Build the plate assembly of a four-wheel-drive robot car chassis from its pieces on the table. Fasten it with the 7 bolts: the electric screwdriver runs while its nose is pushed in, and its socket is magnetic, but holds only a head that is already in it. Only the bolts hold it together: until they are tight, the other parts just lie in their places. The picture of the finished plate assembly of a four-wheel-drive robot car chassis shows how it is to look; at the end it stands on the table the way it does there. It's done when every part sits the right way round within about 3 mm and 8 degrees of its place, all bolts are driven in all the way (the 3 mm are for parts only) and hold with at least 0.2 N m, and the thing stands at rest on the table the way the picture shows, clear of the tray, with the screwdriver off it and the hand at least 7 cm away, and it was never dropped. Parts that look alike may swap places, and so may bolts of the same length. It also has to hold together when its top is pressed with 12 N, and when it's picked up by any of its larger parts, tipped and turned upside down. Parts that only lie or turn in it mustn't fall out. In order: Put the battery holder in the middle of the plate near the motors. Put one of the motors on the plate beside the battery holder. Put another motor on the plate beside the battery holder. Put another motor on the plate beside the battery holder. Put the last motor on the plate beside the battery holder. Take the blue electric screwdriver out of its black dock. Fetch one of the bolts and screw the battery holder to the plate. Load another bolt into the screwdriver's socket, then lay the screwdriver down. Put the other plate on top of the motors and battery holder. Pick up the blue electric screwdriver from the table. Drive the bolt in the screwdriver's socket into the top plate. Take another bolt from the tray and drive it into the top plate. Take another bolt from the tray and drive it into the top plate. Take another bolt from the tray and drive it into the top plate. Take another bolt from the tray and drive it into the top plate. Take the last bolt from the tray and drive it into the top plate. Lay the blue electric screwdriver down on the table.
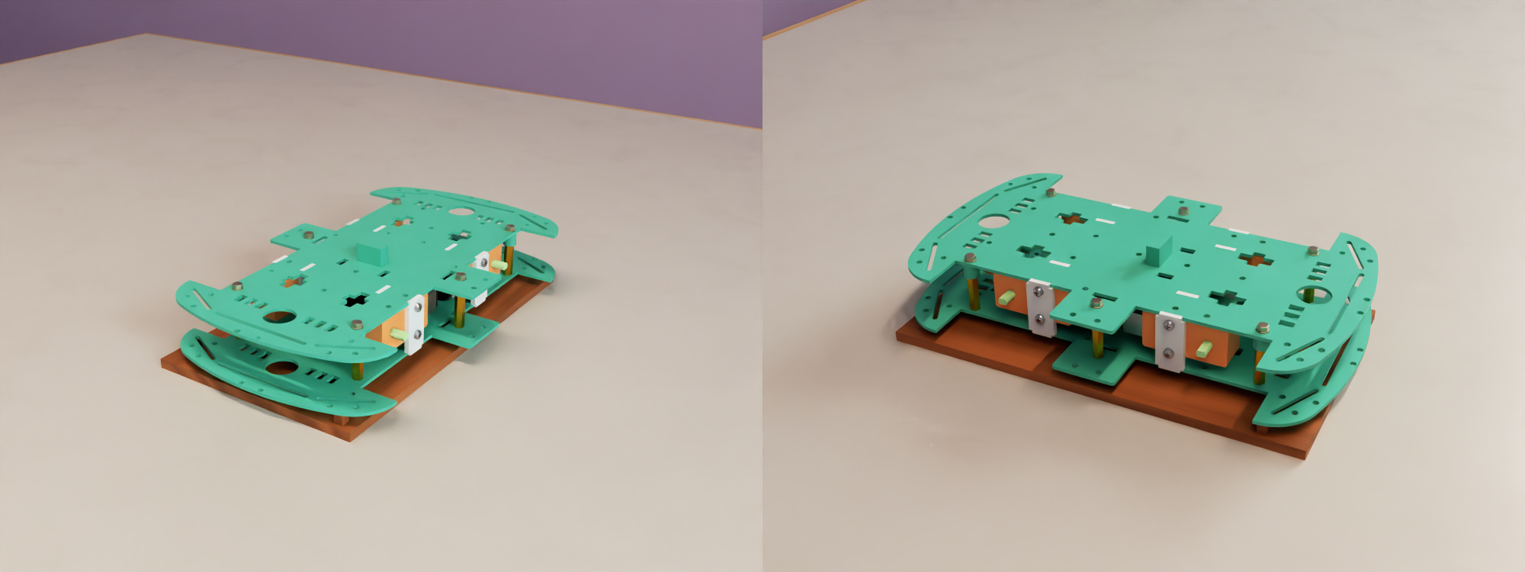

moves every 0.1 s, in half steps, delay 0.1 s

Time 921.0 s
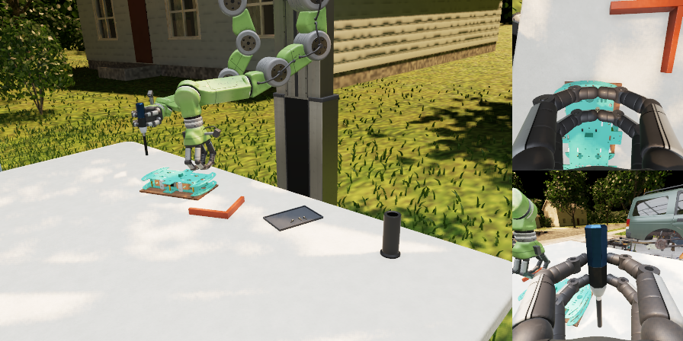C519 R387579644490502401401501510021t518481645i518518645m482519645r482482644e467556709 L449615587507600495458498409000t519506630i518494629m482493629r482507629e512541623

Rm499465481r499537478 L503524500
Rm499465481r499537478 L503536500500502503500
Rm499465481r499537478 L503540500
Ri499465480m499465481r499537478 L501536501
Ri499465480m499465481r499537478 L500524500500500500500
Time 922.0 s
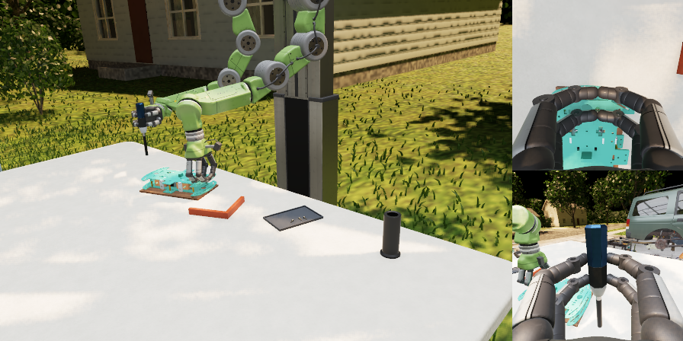C519 R387579644490502401401501510021t518481645i518518645m482519645r482482644e467556709 L449626587506600495457498410000t519507630i518493629m482493629r482507629e510543622

Ri499465480m499465481r499537478 Lt500503501i500496501m500496501r500504501
Ri499465480m499465481r499537478 Li500499500m500498501r500503501
Ri499465480m499465481r499537478 Lt500503500i500497500m500495501r500506501
Ri499465480m499465481r499537478 L503498500m500495501r500506501
Ri499465480m499465481r499537478 Lm500495501
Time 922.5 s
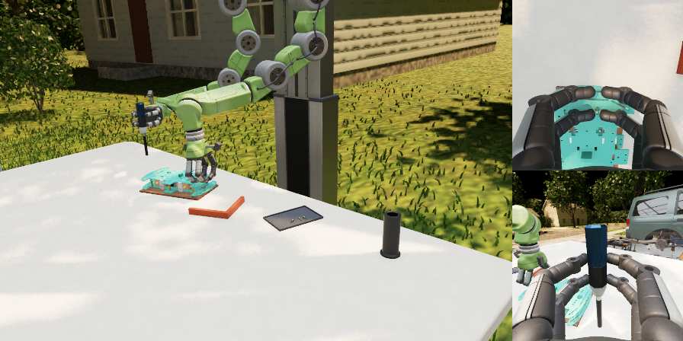C519 R387579644490502401401501510021t518481645i518518645m482519645r482482644e467556709 L449626587506600495457498410008t519512631i518489630m482489630r482512630e510543622

Ri499465480m499465481r499537478 Lm500496501r500504501
Ri499465480m499465481r499537478 L506498497r500502501
Ri499465480m499465481r499537478 L510496496
Ri499465480m499465481r499537478 L513494494m500499500
Ri499465480m499465481r499537478 L514494495t500499500i500501500
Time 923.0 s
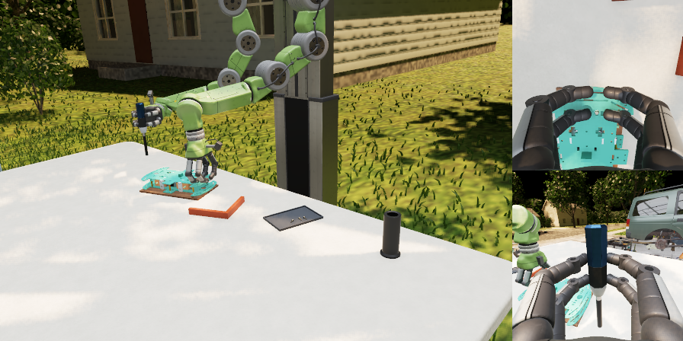C519 R387579644490502401401501510021t518481645i518518645m482519645r482482644e467556709 L450625586506600495457498410012t519514631i518486631m482483631r482517631e511543622

Rt501524488i499465480m499465481r499537478 L514496495m500501499r500498499
Ri499465480m499465481r499537478 L517500495t500497499i500504498m500505498r500495497
Ri499465480m499465481r499537478 L512502495t500497498i500505497m500506497r500494497
Ri499465481m499465482r499537478 L509504498i500505498m500506498r500495498
Ri499465481m499465482r499537478 Lt500498499r500496499
